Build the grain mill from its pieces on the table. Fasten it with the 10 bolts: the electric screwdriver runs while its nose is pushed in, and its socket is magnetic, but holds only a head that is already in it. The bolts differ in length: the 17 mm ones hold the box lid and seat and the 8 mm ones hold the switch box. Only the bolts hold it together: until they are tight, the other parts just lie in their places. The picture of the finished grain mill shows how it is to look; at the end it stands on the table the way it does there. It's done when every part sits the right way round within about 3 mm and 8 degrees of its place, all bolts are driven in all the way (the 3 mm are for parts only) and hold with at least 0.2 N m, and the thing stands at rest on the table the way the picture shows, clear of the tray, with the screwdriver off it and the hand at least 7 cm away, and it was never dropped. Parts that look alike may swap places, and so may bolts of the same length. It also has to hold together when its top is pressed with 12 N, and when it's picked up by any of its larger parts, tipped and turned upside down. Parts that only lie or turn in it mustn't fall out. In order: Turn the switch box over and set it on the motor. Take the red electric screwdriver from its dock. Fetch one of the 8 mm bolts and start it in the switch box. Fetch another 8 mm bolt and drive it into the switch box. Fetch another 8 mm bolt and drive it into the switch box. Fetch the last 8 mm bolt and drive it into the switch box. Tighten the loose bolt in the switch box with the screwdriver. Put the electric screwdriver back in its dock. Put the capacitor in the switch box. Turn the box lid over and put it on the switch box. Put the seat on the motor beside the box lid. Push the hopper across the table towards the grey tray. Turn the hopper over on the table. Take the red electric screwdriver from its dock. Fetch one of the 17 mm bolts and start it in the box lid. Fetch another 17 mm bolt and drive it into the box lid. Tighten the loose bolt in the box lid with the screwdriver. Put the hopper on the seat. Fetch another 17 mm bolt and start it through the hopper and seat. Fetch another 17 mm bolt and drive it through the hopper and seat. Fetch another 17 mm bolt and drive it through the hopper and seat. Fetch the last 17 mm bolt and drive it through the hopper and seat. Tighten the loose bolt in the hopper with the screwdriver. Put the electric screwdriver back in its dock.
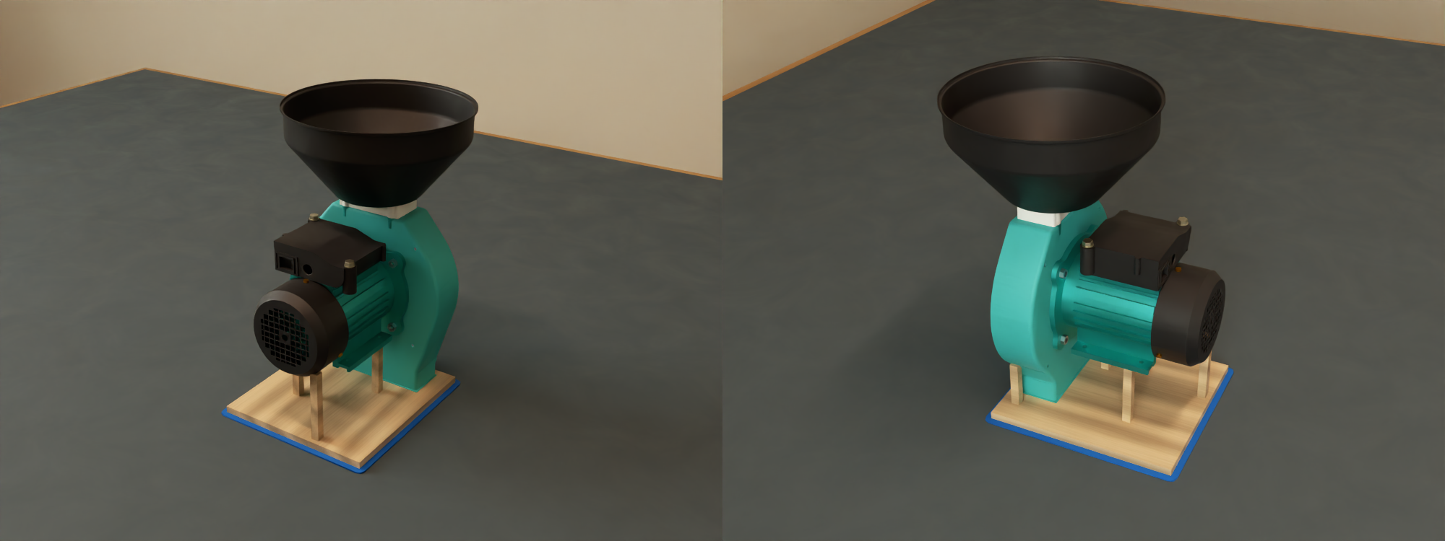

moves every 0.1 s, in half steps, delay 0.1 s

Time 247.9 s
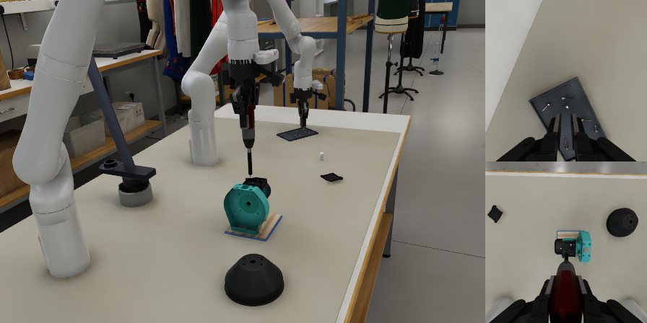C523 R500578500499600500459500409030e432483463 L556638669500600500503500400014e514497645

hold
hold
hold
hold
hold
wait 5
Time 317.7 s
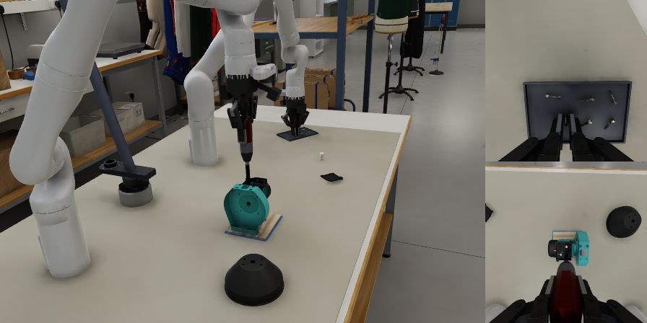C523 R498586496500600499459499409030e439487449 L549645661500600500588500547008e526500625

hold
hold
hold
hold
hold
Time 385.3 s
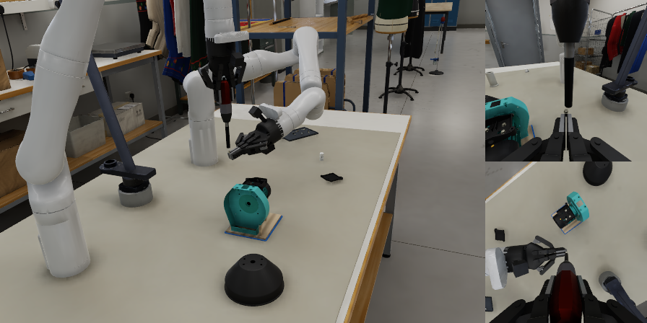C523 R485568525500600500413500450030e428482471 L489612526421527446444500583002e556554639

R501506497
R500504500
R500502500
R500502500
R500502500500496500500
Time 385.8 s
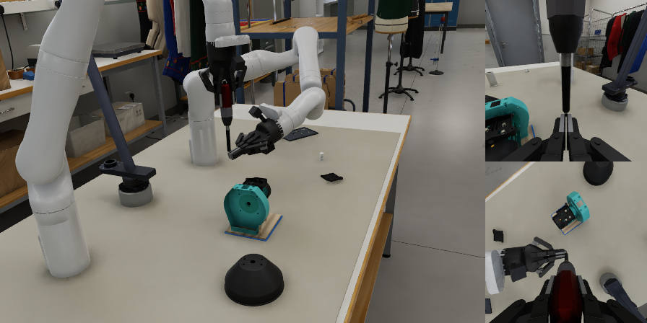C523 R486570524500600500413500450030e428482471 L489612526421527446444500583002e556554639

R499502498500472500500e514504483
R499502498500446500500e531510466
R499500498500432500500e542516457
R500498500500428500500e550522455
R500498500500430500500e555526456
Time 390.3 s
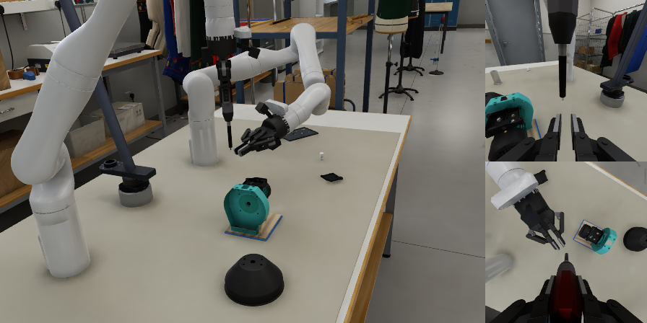C523 R487567522500600500502500400030e444489457 L496610530422529445443500582014e554551643

R555506427501538502500e504504465 L593520522530496484500
R560514420500544500500 L596528523537494479500
R559518423499542498500 L594532528538492478500
R549524434499536498500 L590532538538488476500
R536534449500526500500 L582532551537488475500
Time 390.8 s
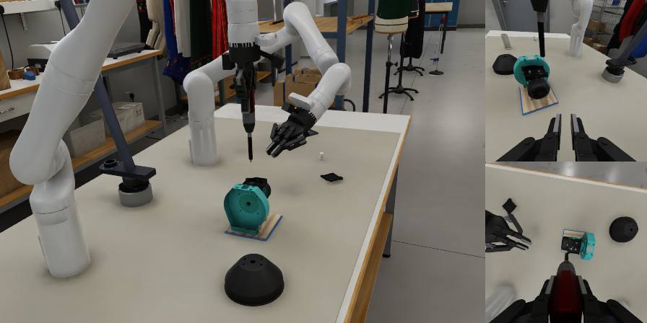C523 R502570503500600500468500405030e445490449 L520616538432555453437487576014e548533638

R518544472500514500500 L575532565537488475500
R506548489e512508488 L565530576535486475514
R499538498 L562528584534484474500
R500526500 L560528589534484474500
R501512502 L560526589532482473500
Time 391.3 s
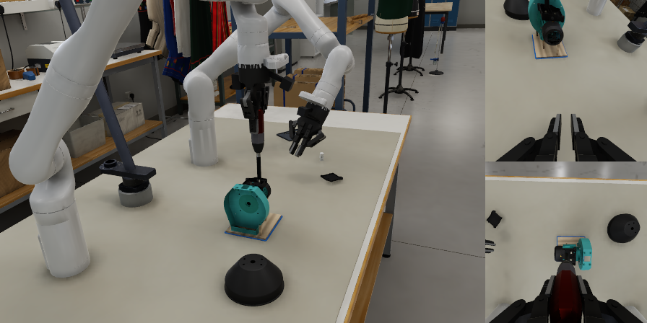C523 R505581497500600500459500409030e447492445 L539623557452581467424480562020e538514634

L556526591532482473500
L556526589531482471500
L555528587531482471500
L558530586528480470500
L562528584525482469500
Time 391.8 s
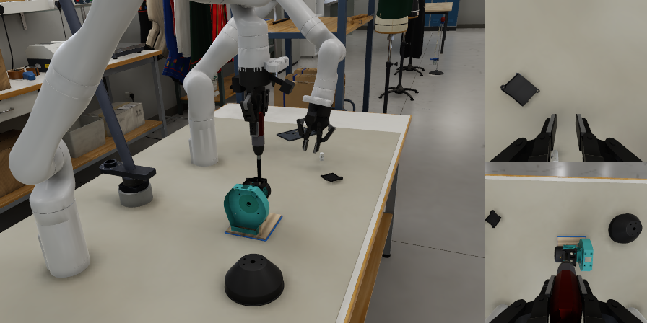C523 R505582497500600500459500409030e448492445 L555631583482598488409488541028e525500629

L553524575523484472500
L542520560518486477500
L525522537512492483500
L510520517507496490500
L501514502
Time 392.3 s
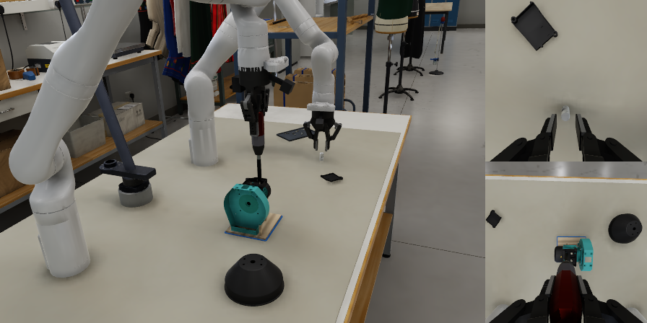C523 R505582497500600500459500409030e447492445 L564636597499600500405499530028e523497624

hold
hold
hold
hold
hold
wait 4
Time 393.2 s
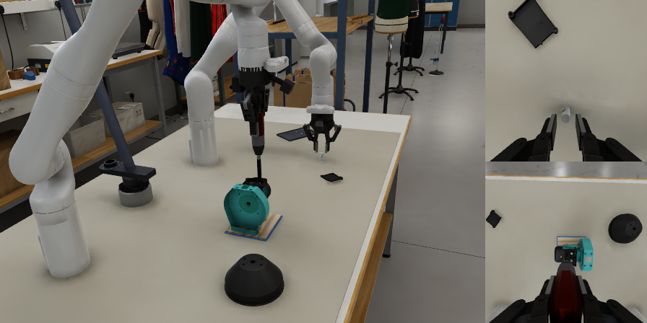C523 R505582498500600500459500409030e447492445 L564638597500600500405500530028e523497622

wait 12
R500500500
hold
R499502498
R499502498
R501502497
R502502499
R500502500
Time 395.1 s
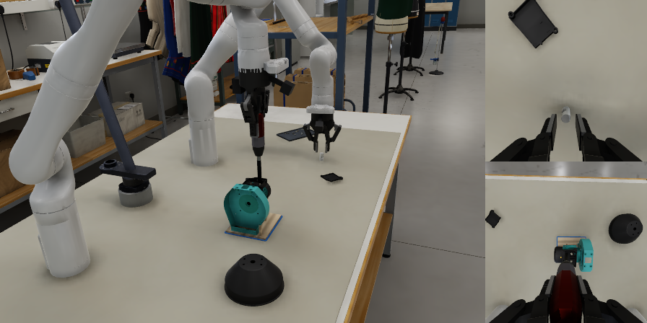C523 R506583497500600500459500409030e448492445 L564638597500600500405500530028e523497622

R498504501
hold
hold
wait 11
R500498500
R500496500
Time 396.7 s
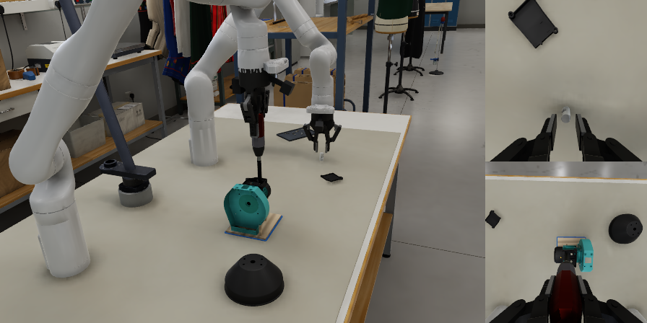C523 R505583497500600500459500409030e447492445 L564638597500600500405500530028e523497622

hold
hold
R498498501
hold
R498500501
hold
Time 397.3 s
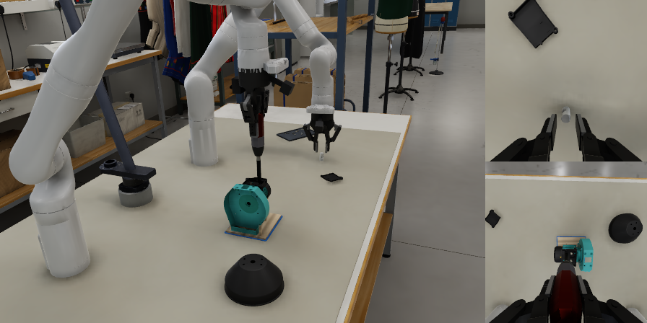C523 R505583497500600500459500409030e447492445 L564638597500600500405500530028e523497622

R500502500
R500504500
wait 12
R500502500
R500498500
R500496500
hold
hold
R502496499
R502498499
R502500499
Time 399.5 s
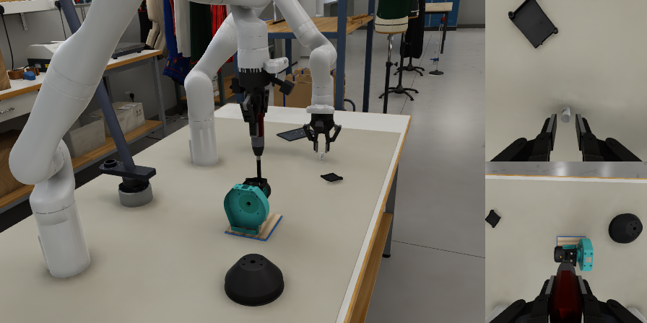C523 R505583497500600500459500409030e447492445 L564638597500600500405500530028e523497622

R502502499
R500504500
hold
hold
hold
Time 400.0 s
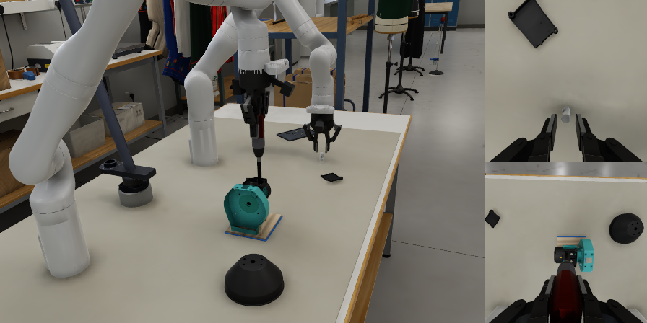C523 R506584497500600500459500409030e448492445 L564638597500600500405500530028e523497622

hold
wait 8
R500502500
R500504500
R499506498
R499504498
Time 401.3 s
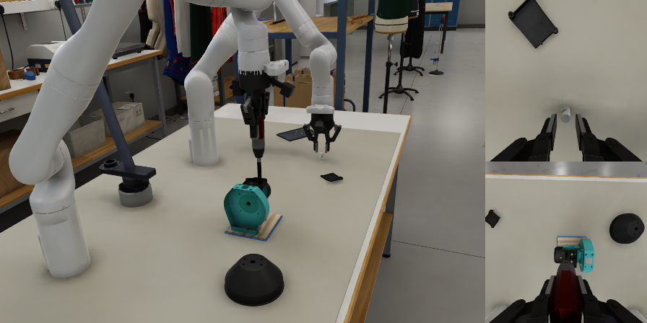C523 R505584497500600500459500409030e448492445 L564638597500600500405500530028e523497622

R499506498
hold
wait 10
R502506499
R500508500
R500510500
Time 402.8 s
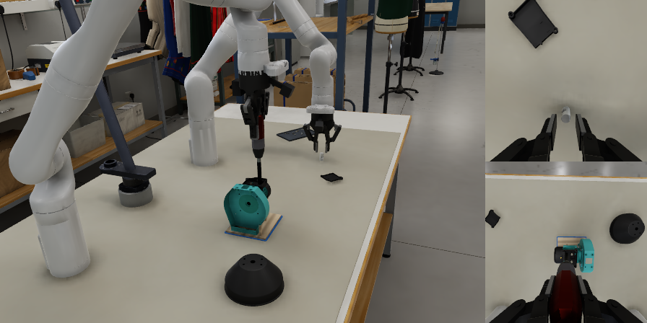C523 R505584497500600501459500409030e448492445 L564638597500600500405500530028e523497622

R499512498
R499514498
R501518497
hold
R501516497
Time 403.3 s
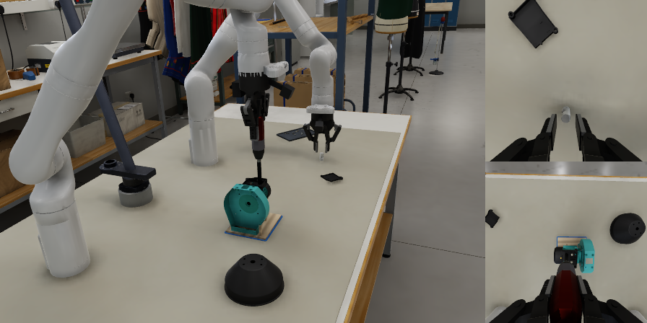C523 R505585497500600500459500409030e448493445 L564638597500600500405500530028e523497622

hold
hold
hold
hold
hold
